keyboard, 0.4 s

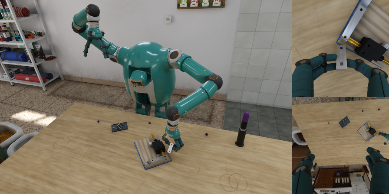R -323 364 1085, -10 96 -24, 92 0 -38, 126, tips 0 -75 146, 12 74 147, -12 74 147. L 79 830 779, -1 100 -1, -71 -1 70, 16, tips 0 19 130, 12 -14 131, -12 -14 130. Base. Camera 906, -5 53 85, 100 9 0

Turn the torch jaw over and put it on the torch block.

L> a62 s28 k15 e13 j20 x15
